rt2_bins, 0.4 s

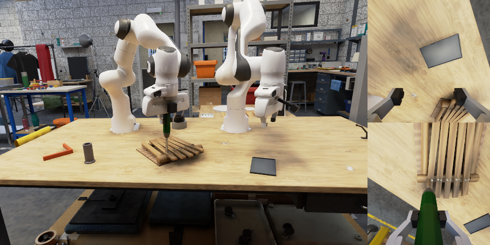R 548 23 197, -9 -7 -99, -64 77 0, 29. L 520 440 180, -1 0 -100, 82 -57 0, 80. Camera 1460 198 436, -96 -11 -26, -10 99 -4

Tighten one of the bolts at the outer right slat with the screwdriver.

0 120 122 128 138 115 128 255 128 128 128 128 128 128 0
